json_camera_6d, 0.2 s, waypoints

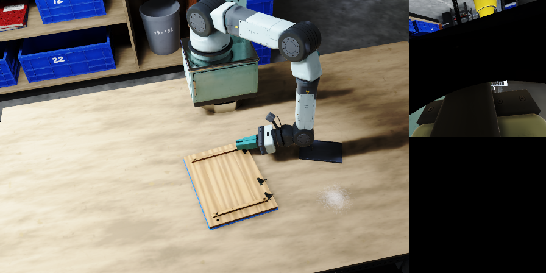R 124 28 1554, -94 18 29, -8 71 -70, 6. Camera 1173, -6 -70 -71
{"arm": {"position": [0.124, 0.028, 1.554], "rotation": [0.335, 0.678, 0.654, -0.079, 0.712, -0.697], "gripper": 0.006}}

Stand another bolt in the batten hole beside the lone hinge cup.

{"arm": {"position": [0.124, 0.027, 1.553], "rotation": [0.336, 0.678, 0.654, -0.079, 0.712, -0.697], "gripper": 0.018}}
